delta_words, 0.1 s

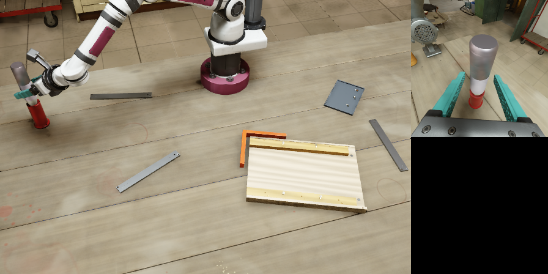R -516 761 882, -77 52 36, 42 0 91, 60. Camera 1668, 0 74 67, 100 0 0

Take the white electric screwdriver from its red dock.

R left 9 down 6 away 4 tipaway 0
